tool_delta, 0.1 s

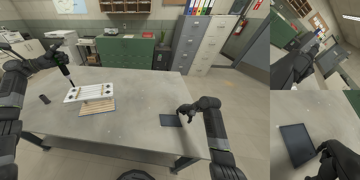R 339 570 356, 11 98 -17, -49 20 85, 47, tips 15 4 124, 15 89 124, 7 44 75, -10 40 66, -21 39 60. L -364 179 483, 100 -1 -9, -8 12 -99, 0, tips 65 -95 80, 22 -35 68, 5 -37 73, -11 -33 72, -29 -43 76. Base. Head 7 38. Camera 1375, 0 65 76, 100 1 0

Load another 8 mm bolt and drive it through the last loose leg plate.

R500500500500500500499t500500500i500500500m500500500r500500500l500500500 L489501500501499500501t499500500i500498496m500498496r500499495l500500498
